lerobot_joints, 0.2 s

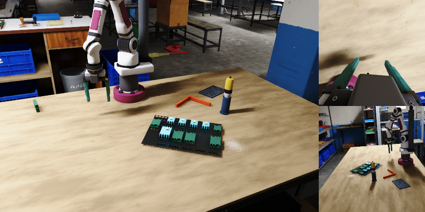R joints 51 15 138 -11 34 -36, 153 -194 91, -5 3 -100, -36 -93 -1, 80. Camera 1222 -380 621, -80 37 -47, 41 91 2
{"j1.pos": 50.7, "j2.pos": 15.2, "j3.pos": 138.3, "j4.pos": -10.7, "j5.pos": 34.2, "j6.pos": -36.4, "grip.pos": 99}

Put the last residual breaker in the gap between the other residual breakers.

{"j1.pos": 61.1, "j2.pos": 16.8, "j3.pos": 134.4, "j4.pos": -12.7, "j5.pos": 36.1, "j6.pos": -34.5, "grip.pos": 99}
